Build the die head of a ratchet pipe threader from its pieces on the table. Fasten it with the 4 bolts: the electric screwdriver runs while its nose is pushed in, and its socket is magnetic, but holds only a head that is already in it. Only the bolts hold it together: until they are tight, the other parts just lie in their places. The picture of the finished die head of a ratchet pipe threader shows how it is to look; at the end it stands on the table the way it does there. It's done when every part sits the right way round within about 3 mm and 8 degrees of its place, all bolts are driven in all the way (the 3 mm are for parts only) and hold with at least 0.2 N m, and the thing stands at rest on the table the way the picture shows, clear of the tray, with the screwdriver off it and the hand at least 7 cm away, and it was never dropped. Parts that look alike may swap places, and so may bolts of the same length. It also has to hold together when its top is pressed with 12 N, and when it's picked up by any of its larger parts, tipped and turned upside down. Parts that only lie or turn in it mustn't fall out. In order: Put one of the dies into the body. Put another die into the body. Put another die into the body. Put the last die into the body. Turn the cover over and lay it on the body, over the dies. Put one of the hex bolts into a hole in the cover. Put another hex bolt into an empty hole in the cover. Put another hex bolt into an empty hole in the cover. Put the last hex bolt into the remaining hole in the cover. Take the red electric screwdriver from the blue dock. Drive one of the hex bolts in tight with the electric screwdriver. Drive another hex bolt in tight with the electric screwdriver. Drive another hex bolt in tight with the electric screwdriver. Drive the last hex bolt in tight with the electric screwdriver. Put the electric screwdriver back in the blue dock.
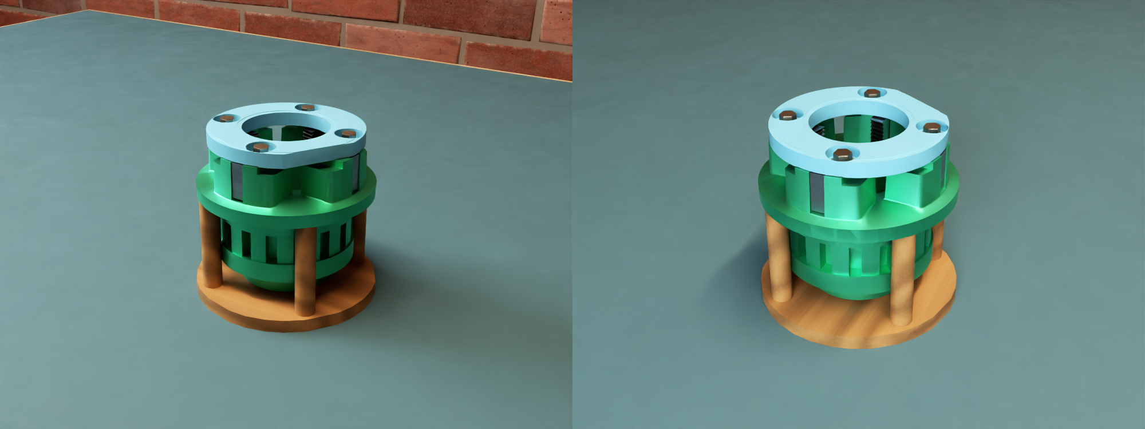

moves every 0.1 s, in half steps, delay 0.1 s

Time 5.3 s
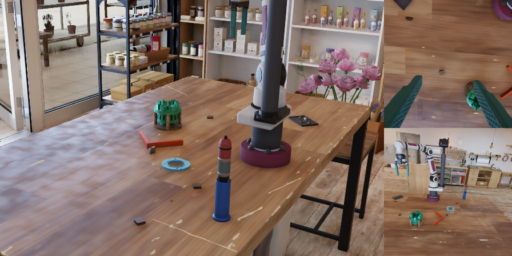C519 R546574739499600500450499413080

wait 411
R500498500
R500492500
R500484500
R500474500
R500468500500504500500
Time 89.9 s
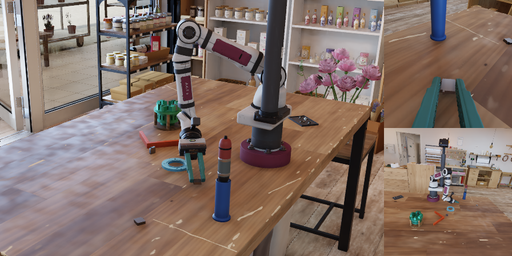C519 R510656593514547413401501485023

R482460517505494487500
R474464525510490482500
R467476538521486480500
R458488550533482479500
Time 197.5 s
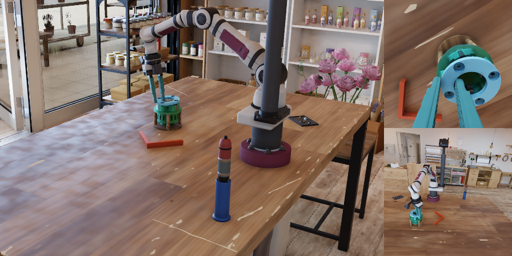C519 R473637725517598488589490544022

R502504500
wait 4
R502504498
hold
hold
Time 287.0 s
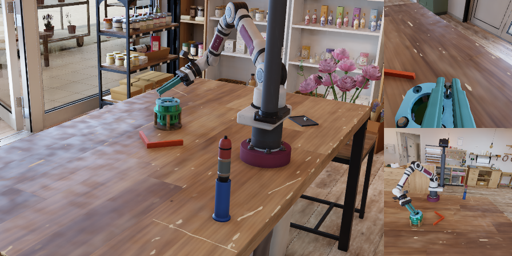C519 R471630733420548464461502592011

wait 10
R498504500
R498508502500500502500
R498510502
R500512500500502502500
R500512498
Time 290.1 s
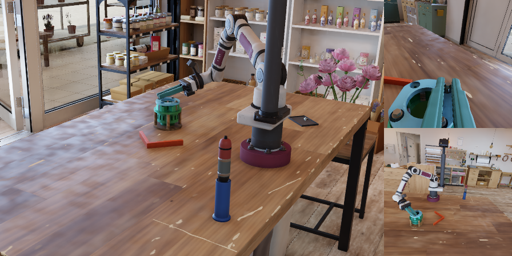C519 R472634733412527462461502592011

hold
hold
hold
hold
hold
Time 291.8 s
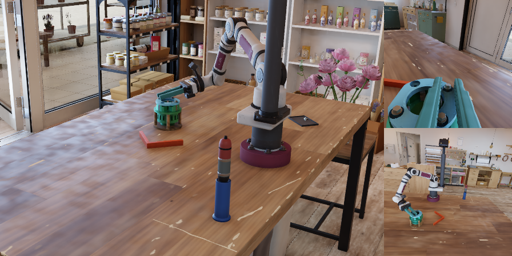C519 R472635733411522461461502592019

hold
hold
hold
hold
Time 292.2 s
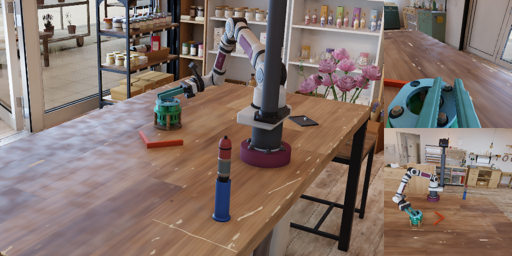C519 R472635733411522461461502592019

hold
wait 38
R500498500
R500494500
R500486500
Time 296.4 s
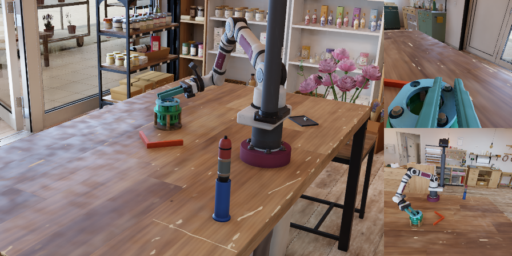C519 R472634733411522461461502592019

R502476500
R505468503
R513464507502500498500
R524466511505500495500
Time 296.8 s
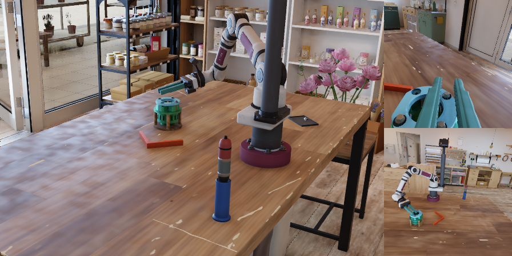C519 R473629734411523462461502592019

R539474521510502490500
R555484528513502486500
R573492532516504485500
R587500535518504481500
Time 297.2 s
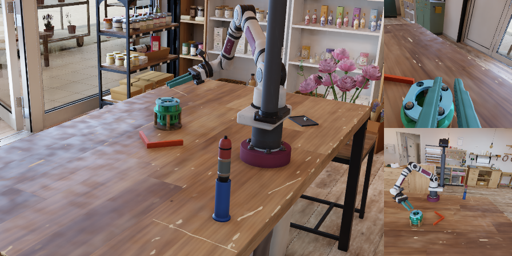C519 R483624738412533465463497593019

R596504539519504478500
R602506540520504476504
R605510537520504476500
R603514534518502475500
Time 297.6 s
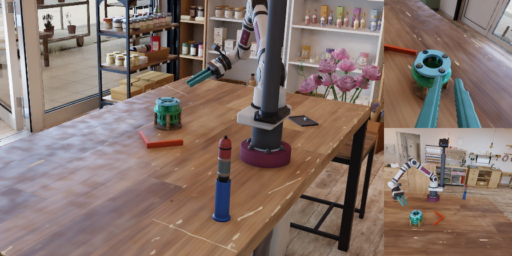C519 R503625746417550475465489593020

R603514533516502473500
R603510533516504473500
R602510530516504473500
R600512528514504472500
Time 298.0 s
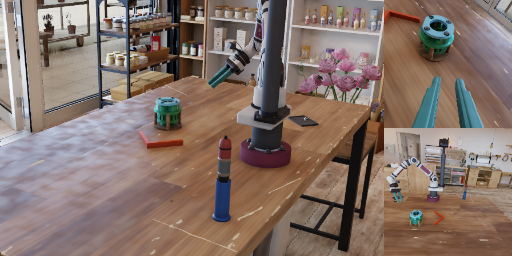C519 R525627753427567484466484593023

R599514523512502472503
R599516517512502472500
R600520511510502472500
R602522510510502472496
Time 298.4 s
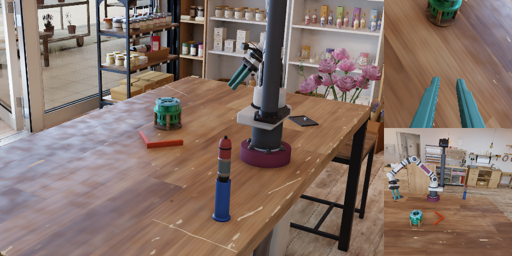C519 R546630758441581493464483592026

R606524511508502471500
R609524509506502471500
R607528507506502471500
R607528505506500473500
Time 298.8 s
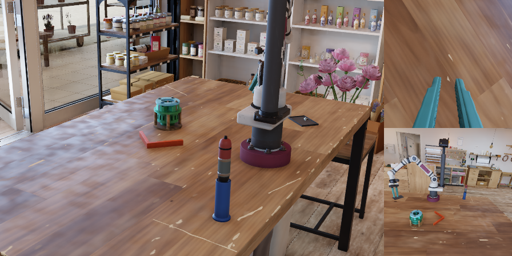C519 R569635759458591498463484591022

R608526503504500472500
R606526502502500472500
R607528498502500472500
R606530494502500474500
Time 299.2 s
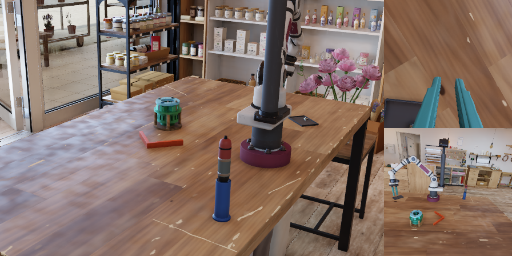C519 R591640760475597501460489591022

R604532494500498473500
R596536492499498475500
R584536491498498479500
R566536490499498484500
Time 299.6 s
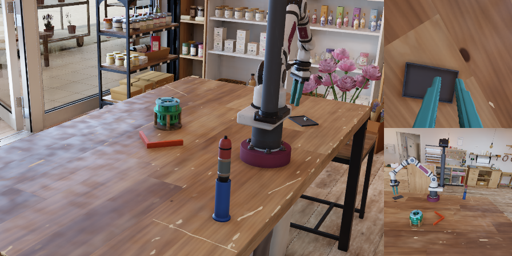C519 R612647758492600501458496591022

R547530492499498487500
R529524496500500492500
R516518499
R506512499
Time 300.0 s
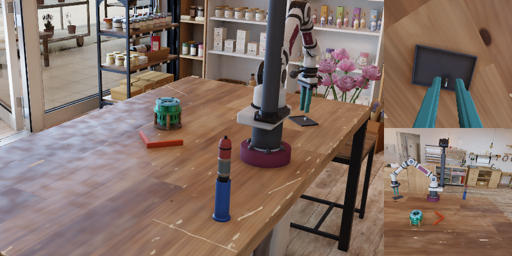C519 R621653757499600500458499591022

hold
R500502500
hold
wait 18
R500504500
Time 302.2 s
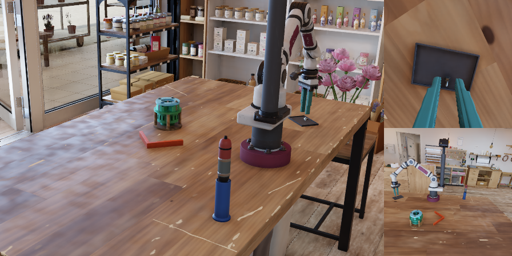C519 R622654757499600500457499591022

R500510498500502500495
R500518498500504500500
R500524500500506500500
R500524500500506498500
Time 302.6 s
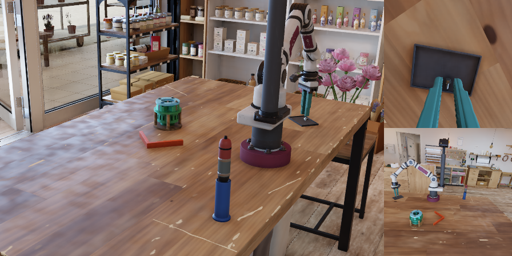C519 R622657757499600500459500591017

R500522500500504498500
R500516500500502500500
R502510500
hold
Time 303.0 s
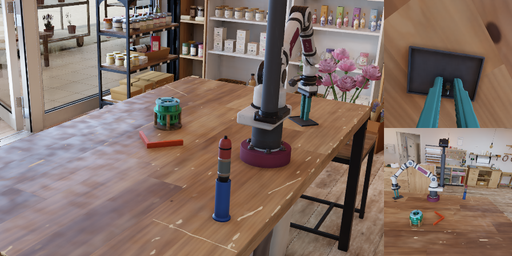C519 R622661757500600500462500592017

hold
R500500500
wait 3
R500500502
R500500502500500500483
hold
hold
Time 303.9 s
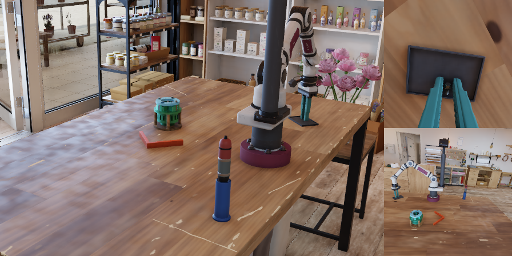C519 R622662757500600500462500592011

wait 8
R500496502
R502490502
R502480502
R500472502
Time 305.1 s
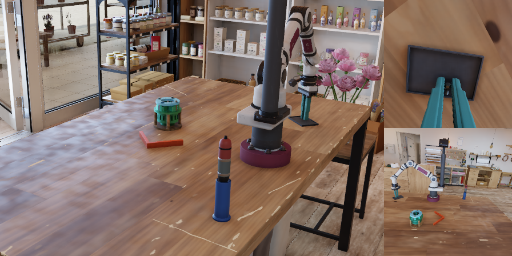C519 R622661757500600500462500592011

R491462502500500502500
R481452502
R465450503501500506500
R446452505502500511500
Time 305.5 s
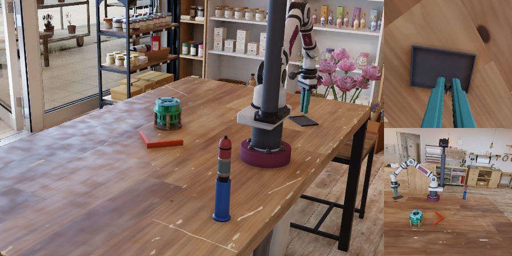C519 R620653758499600501462499592011

R427456509501498513500
R410460507501498516500
R400460507502498519500
R394460506502496521500
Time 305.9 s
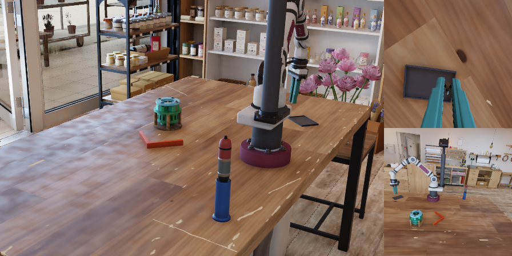C519 R606643759491600502461495592011

R391464501500496520500
R390468499500496520500
R391470495499496522500
R393470491499494524500
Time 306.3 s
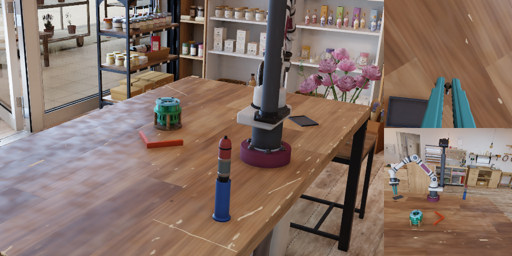C519 R583635760479598502460489591011

R394472489497494524500
R392472487495494523500
R391474483493494523500
R392478479493492523500
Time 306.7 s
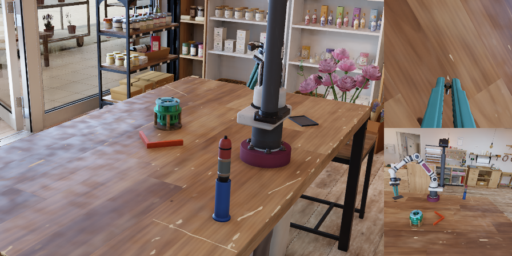C519 R561629757464593499459485590011

R393480475493492523500
R393482473491492525500
R392484469489492524500
R395486465487492524500
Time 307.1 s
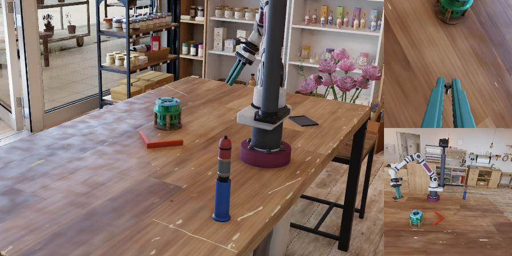C519 R538624752451587492456483588011

R396490461487492522500
R397494457485492521500
R399496456483492521500
R403498455481492522500
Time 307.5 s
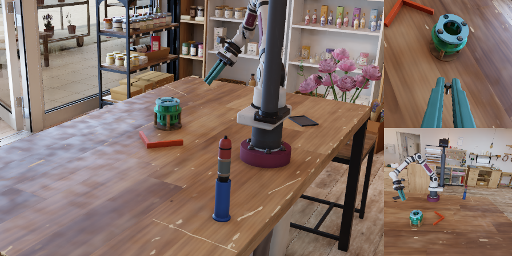C519 R516622744439577481453485587011

R406500451481492521500
R409502448479492520500
R409506446478492518500
R410512444478492518500
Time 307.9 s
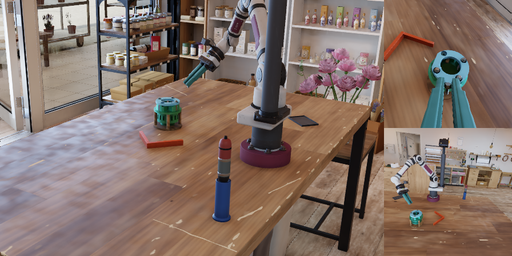C519 R496622734431565467450490586011

R419520448481494514500
R436526454483496511500
R454528466486498507500
R470528477490498506500
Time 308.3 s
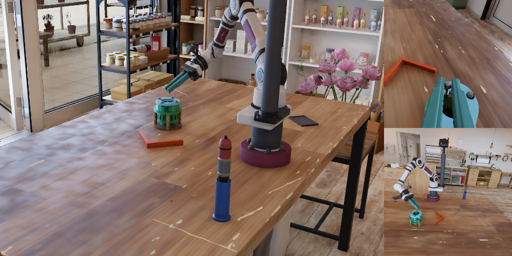C519 R479626723428552455446497584011

R484522488
R493516494
hold
hold
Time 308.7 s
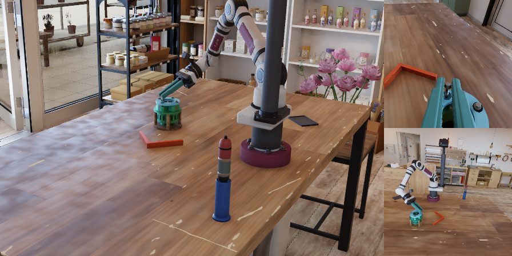C519 R475630719427548452445499583011

hold
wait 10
R500502502498500502500
R500506502495502503500
R500508502495504505500
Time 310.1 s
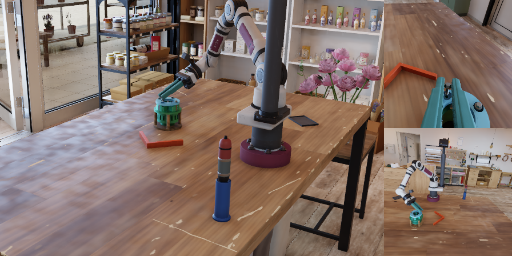C519 R475631719427548452445500584011

R500510500
R502510500
R500508500
R500506500
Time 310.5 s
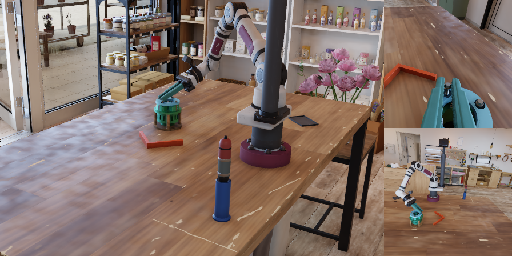C519 R475633720425545452446500584011

hold
hold
R498500500
hold
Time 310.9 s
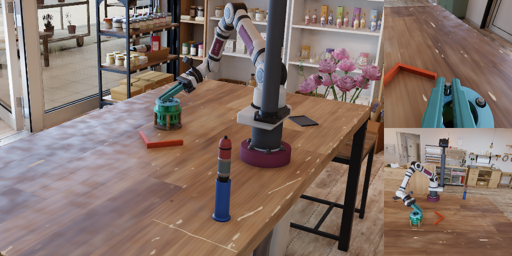C519 R475634720425545452446500584011

R498500500500500502500
R500502500497500503500
R500502500494500507500
R500500500494500511500
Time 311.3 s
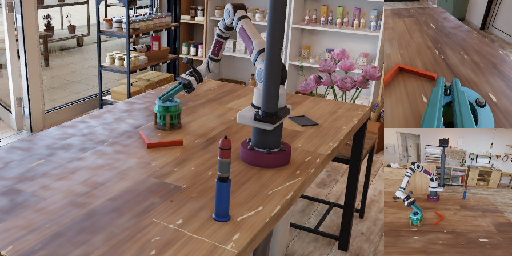C519 R475634720424543451446501584011

R502500502490500516500
R502502502488500518500
R503502503488500518500
R503500503490500516500
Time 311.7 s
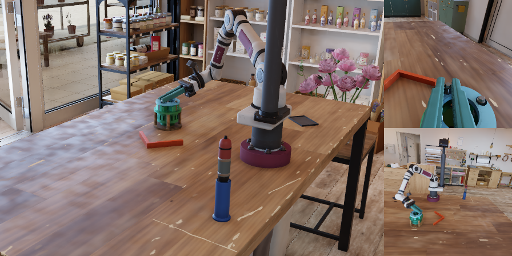C519 R475634720420531448446501584011

R502500502493500513500
R502502502496502509500
hold
hold
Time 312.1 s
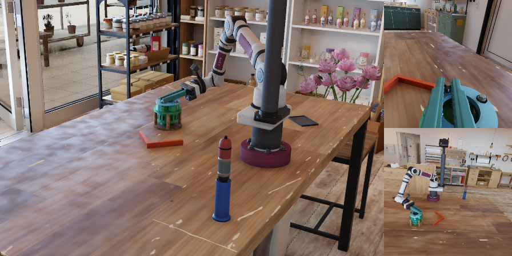C519 R476634720417521448446500584011

R500500502500500500500
hold
hold
hold
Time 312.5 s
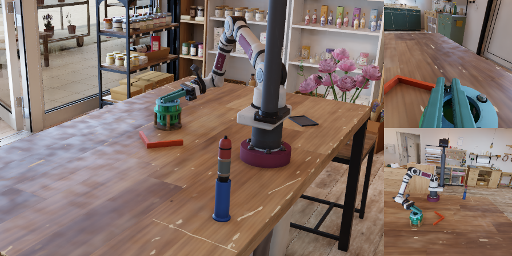C519 R476634720418521447446500584011

hold
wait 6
R500500500500500500514
R500500500500500500508
hold
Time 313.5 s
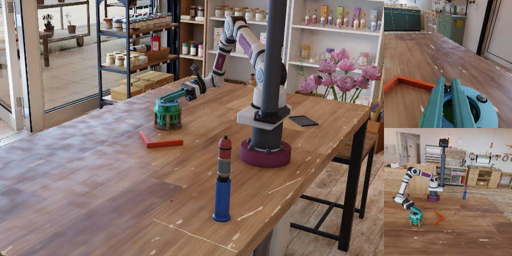C519 R476634720418521447446501584011

hold
hold
hold
hold
